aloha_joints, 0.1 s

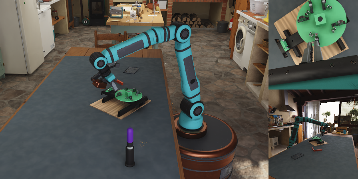R joints -29 12 95 -5 102 -8, 595 277 139, -37 -30 -88, -61 79 -1, 6. Base. Camera 379 1782 846, 6 -90 -43, -100 -7 1
[-0.509, 0.204, 1.656, -0.084, 1.772, -0.141, 0.05, 0.000, 0.000, 0.000]

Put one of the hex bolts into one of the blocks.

[-0.524, 0.234, 1.665, -0.071, 1.763, -0.121, 0.00, 0.000, 0.000, 0.000]
